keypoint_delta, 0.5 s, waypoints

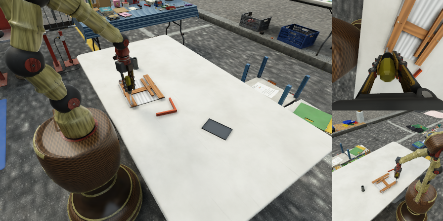R -226 665 934, 2 100 -2, 64 1 77, 32. Base. Camera 814, 0 68 74, 100 1 0

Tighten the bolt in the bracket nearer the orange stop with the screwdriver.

R499504500521500523480500474 B500500500
